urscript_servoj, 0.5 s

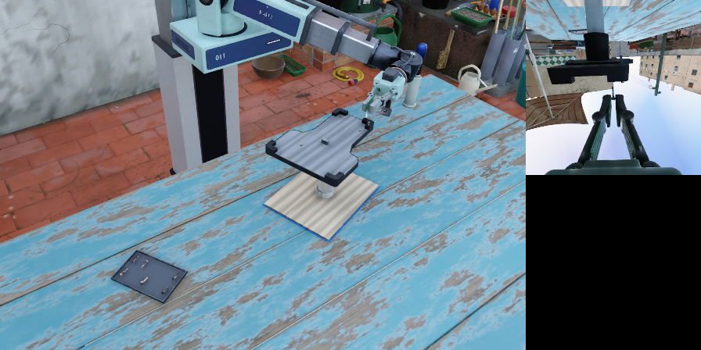R joints -31 77 78 78 -83 -99 -77, 644 97 239, 34 -94 -8, 94 34 -1, 6. Torso joints 665. Base. Camera 1348 -706 878, -63 42 -65, 55 83 0
servoj([-0.5390, 1.3458, 0.078, 0.078, -1.4478, -1.7321, -1.3420])
rq_move(238)
set_torso([0.665])
set_base([0.000, 0.000, 0.0000])

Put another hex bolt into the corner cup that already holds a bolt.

servoj([-0.5387, 1.3419, 0.079, 0.079, -1.4408, -1.7307, -1.3420])
